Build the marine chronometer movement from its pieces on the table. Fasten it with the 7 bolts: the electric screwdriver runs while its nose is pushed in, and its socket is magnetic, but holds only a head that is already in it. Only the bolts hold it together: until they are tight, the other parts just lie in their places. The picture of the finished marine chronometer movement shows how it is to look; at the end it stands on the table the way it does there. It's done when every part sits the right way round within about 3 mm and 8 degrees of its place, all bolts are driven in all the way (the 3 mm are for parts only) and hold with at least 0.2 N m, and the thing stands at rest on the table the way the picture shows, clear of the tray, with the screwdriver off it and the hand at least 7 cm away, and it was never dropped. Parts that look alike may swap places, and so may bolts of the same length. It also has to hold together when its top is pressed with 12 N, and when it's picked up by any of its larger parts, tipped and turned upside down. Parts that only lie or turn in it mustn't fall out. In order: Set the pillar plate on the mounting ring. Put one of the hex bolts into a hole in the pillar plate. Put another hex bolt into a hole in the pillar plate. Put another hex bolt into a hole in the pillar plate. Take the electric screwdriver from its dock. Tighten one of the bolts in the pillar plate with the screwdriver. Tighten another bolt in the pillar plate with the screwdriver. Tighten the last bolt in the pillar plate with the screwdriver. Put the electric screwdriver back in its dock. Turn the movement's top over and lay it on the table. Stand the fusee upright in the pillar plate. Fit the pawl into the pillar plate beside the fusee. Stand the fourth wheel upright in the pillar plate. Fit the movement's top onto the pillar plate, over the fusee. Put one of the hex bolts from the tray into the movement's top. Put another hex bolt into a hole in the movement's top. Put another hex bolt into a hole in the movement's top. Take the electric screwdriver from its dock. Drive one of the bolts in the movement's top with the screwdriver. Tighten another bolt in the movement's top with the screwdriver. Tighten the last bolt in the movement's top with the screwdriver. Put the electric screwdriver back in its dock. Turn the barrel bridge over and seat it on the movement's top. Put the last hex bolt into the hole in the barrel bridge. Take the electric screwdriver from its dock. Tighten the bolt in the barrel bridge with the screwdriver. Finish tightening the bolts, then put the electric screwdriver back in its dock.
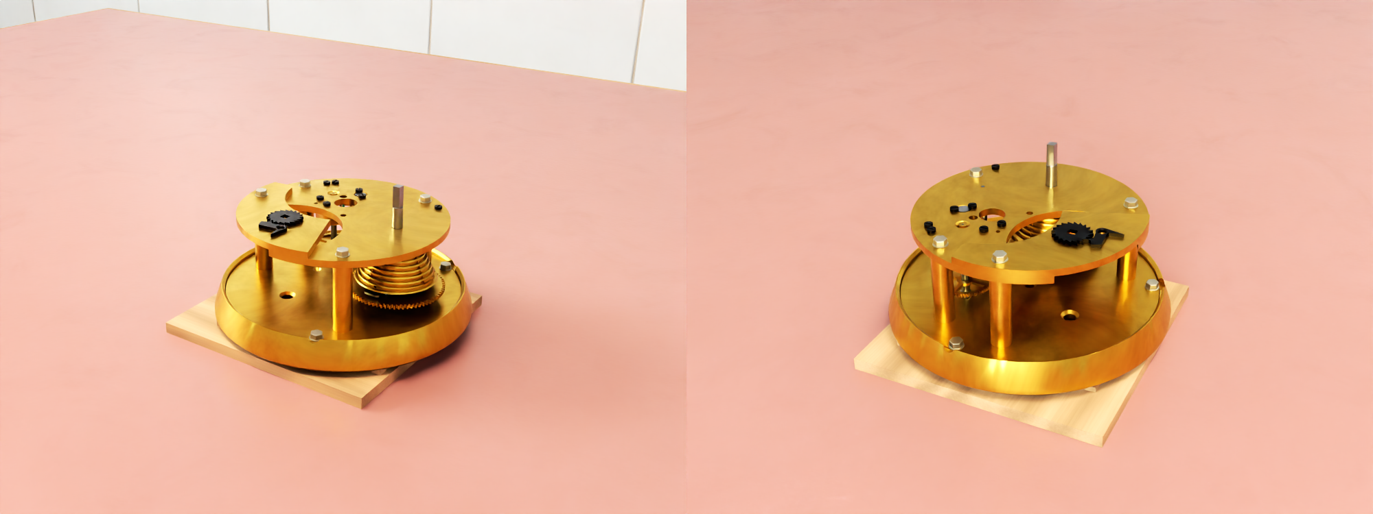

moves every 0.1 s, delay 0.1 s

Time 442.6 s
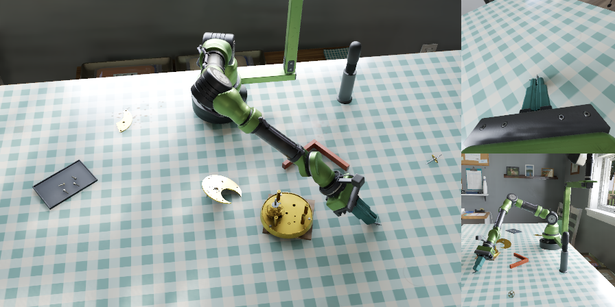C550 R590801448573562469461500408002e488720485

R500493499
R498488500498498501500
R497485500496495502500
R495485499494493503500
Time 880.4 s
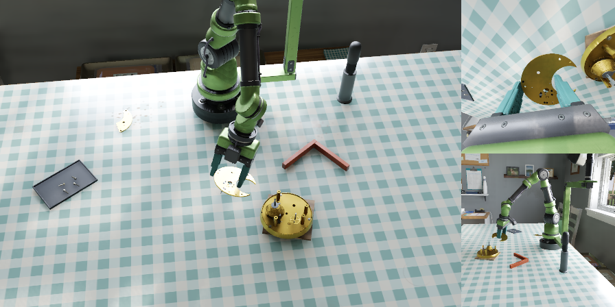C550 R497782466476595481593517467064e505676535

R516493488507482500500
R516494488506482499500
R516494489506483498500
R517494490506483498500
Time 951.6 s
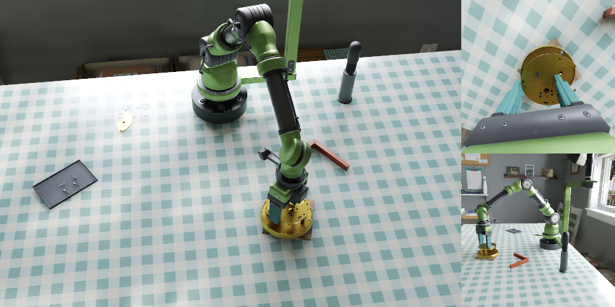C550 R532788447495600503563501578064e512692509

hold
hold
hold
hold
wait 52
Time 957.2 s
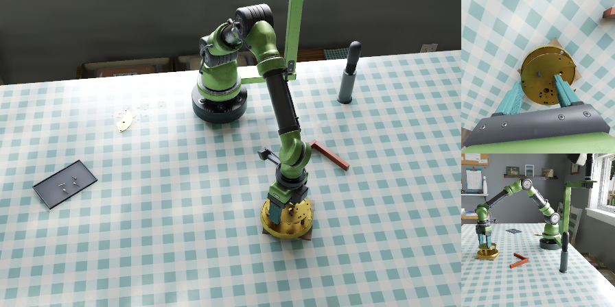C550 R532788447495600503563501578064e512692509

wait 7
R500501500
R500500500
hold
R500499500
R500498500
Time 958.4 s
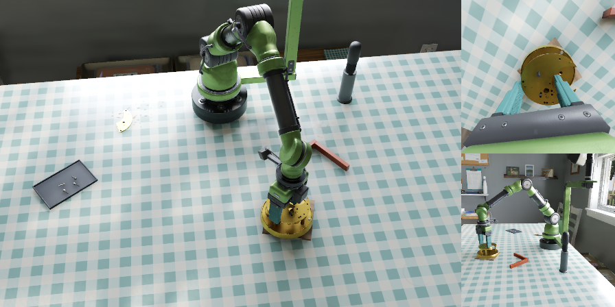C550 R532788447495600503563501578064e512692509

R500497500
R500497499500500501500
R500497499500499501500
R501498500501499501500
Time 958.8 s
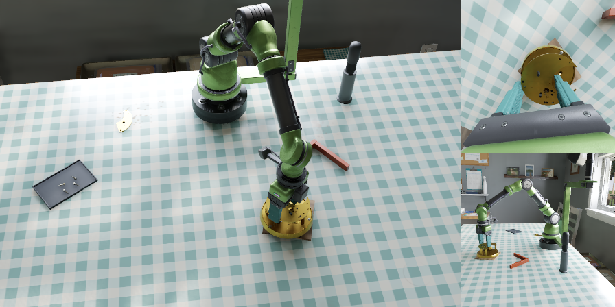C550 R532788447494600503563502578064e512692509

R501499500501499501500
hold
hold
R500499500
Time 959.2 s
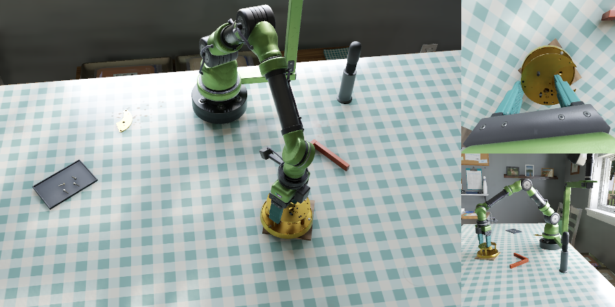C550 R532787447493600504561502579064e513693509

hold
hold
hold
hold
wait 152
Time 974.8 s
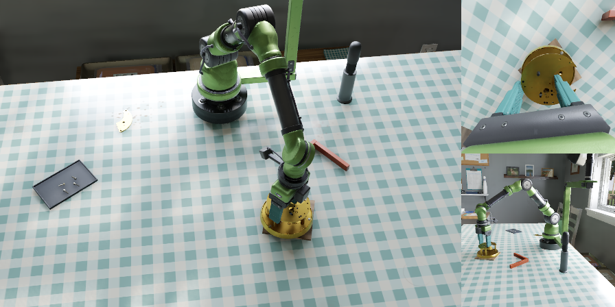C550 R532787447493600504561502579064e513693509

hold
hold
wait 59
R500499500500499501500
R500499500500498501500
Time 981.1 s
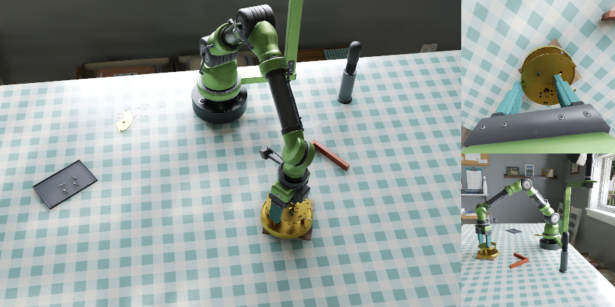C550 R532787447492600504561502579064e513693509

R500499500500498501500
R500500500
hold
R500501500
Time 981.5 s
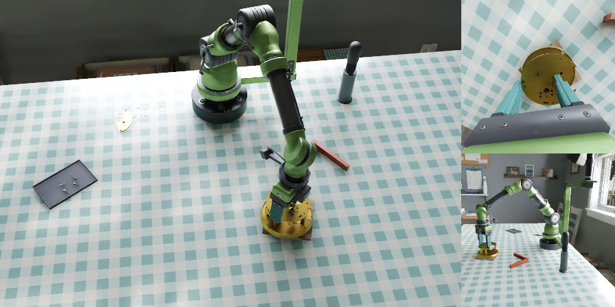C550 R532787447491600503560503580064e513693509

R500501500501499500500
R500501501
R500501500500500500500
hold
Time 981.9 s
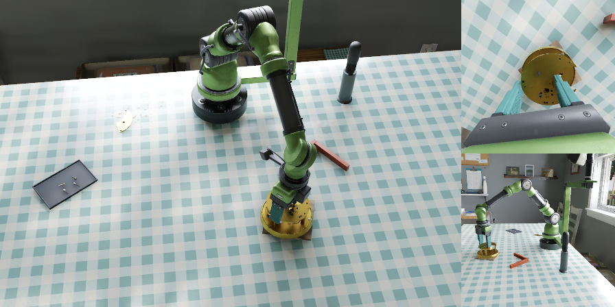C550 R532788447491600504559502581064e513693508

hold
hold
hold
hold
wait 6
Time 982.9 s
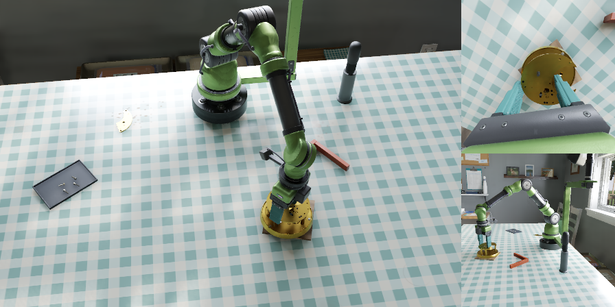C550 R532788447491600504559502581064e513693508

hold
hold
hold
hold
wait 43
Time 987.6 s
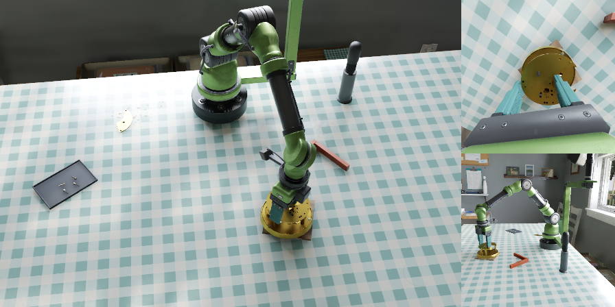C550 R532788447491600504559502581064e513693508

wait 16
R500500500
R500499500
R500498500
R500497499
hold
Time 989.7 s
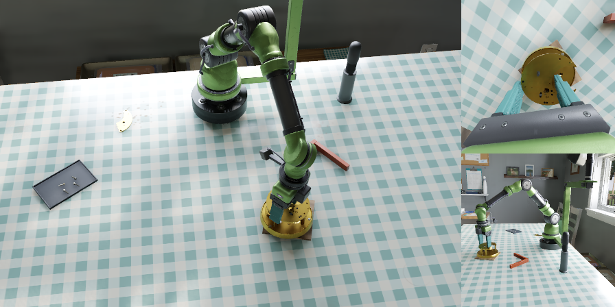C550 R532788447491599504559502581064e513693508

R500498500
hold
R500499501500499500500
hold
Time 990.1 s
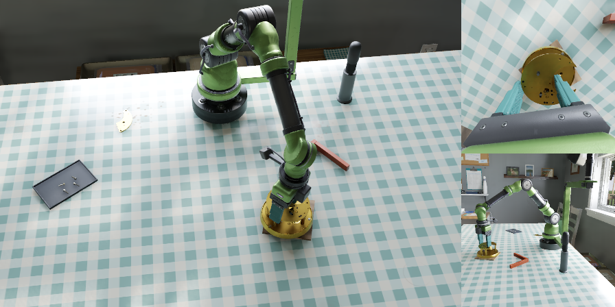C550 R532787447491599504559502581064e513693509

R500500500500498500500
hold
R500501500
hold
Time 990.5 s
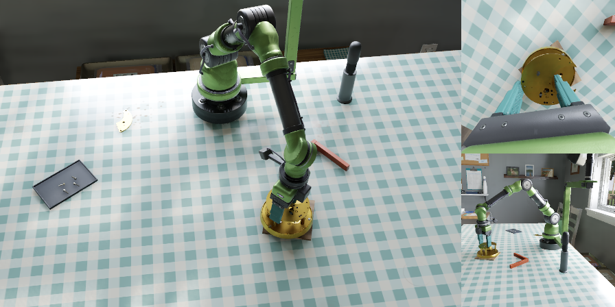C550 R532788447491599503557503582064e513693509

R500501500
R500501500
hold
hold
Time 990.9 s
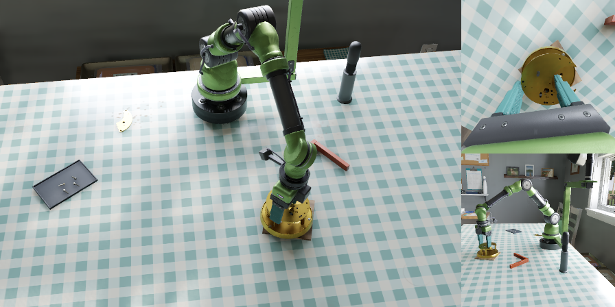C550 R532788447491600503557502582064e513693508

hold
hold
hold
hold
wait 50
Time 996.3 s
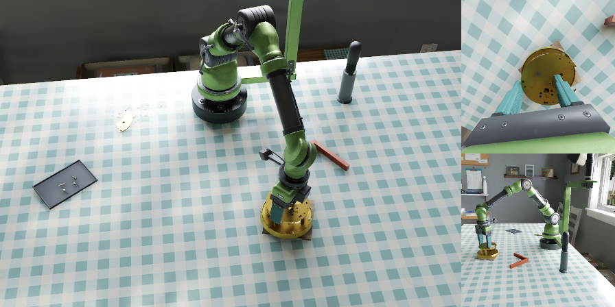C550 R532788447491600504557502582064e513693508

hold
hold
hold
hold
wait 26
